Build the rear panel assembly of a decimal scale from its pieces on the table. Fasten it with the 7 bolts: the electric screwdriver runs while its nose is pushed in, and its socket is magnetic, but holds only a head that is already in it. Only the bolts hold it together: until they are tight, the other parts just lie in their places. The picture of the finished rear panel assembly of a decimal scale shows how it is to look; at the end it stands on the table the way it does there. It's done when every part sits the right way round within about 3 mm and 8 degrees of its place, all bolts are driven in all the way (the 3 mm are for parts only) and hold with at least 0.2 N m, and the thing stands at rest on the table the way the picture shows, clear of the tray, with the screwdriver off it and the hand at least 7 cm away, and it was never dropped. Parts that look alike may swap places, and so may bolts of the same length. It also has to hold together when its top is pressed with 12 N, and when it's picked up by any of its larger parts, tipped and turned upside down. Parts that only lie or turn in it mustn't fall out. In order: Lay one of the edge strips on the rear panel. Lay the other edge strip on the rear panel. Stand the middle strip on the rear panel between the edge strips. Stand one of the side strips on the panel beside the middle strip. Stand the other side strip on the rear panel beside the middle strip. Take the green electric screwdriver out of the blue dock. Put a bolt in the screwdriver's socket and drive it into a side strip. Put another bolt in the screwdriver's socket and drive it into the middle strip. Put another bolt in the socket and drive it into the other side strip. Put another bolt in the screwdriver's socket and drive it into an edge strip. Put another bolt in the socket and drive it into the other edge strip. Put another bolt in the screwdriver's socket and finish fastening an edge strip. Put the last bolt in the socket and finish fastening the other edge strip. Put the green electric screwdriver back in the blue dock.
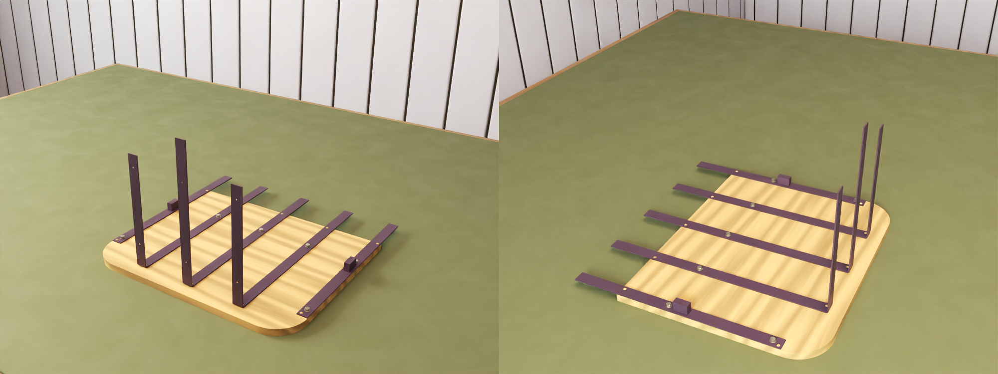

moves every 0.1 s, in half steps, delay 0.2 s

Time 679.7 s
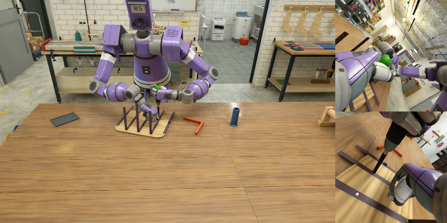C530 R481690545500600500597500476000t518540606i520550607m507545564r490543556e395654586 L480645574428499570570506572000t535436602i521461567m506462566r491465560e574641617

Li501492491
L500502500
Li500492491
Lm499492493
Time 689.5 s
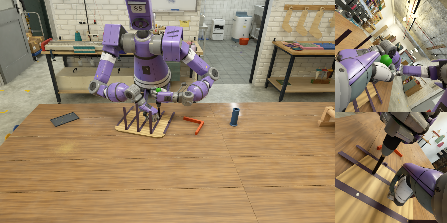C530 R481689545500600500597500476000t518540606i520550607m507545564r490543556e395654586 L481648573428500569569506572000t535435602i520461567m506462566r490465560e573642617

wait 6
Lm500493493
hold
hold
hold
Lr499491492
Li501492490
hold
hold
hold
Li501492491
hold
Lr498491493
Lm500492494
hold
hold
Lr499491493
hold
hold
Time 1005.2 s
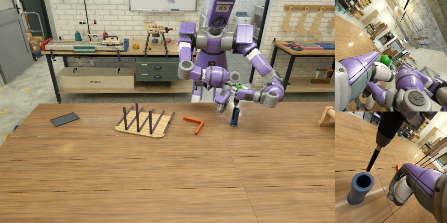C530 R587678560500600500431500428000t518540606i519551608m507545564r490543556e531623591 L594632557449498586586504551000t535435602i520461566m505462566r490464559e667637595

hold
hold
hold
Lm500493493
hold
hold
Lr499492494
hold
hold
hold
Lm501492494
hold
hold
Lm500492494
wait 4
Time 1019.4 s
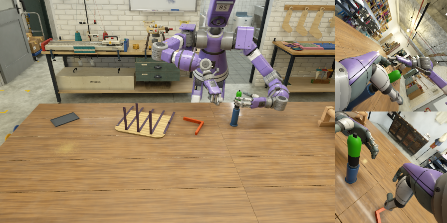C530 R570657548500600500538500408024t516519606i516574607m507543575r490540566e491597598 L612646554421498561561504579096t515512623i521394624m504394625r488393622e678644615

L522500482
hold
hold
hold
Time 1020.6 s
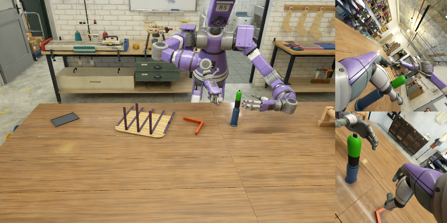C530 R570657548500600500538500408024t516519606i516574607m507543575r490540566e491597598 L620646547421498562562504579096t515512623i521394624m504394625r488393622e676642609

done
